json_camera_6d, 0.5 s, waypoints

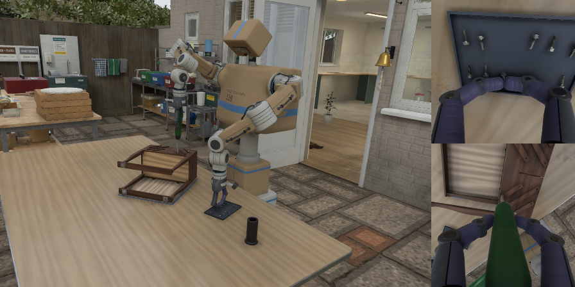R -178 -81 1552, -7 95 31, 17 -29 94, 22, tips 0 -18 145, 0 21 146. L 18 274 1410, 1 93 36, -50 32 -81, 0, tips 0 8 128, 0 -7 129. Base. Camera 654, 4 -96 -28
{"right": {"position": [-0.178, -0.081, 1.552], "rotation": [-0.984, -0.113, 0.138, 0.166, -0.292, 0.942], "gripper": 0.022, "thumb": [0.000, -0.018, 0.145], "index": [0.000, 0.021, 0.146]}, "left": {"position": [0.018, 0.274, 1.410], "rotation": [0.868, 0.170, -0.466, -0.496, 0.323, -0.806], "gripper": 0.000, "thumb": [0.000, 0.008, 0.128], "index": [0.000, -0.007, 0.129]}, "base": [0.000, 0.000, 0.000]}

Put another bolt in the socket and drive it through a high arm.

{"right": {"position": [-0.178, -0.072, 1.556], "rotation": [-0.984, -0.111, 0.138, 0.165, -0.297, 0.941], "gripper": 0.008, "thumb": [0.000, 0.008, 0.132], "index": [0.000, -0.020, 0.124]}, "left": {"position": [0.018, 0.268, 1.407], "rotation": [0.868, 0.169, -0.466, -0.496, 0.324, -0.806], "gripper": 0.000, "thumb": [0.000, 0.007, 0.128], "index": [0.000, -0.003, 0.127]}, "base": [0.000, 0.000, 0.000]}
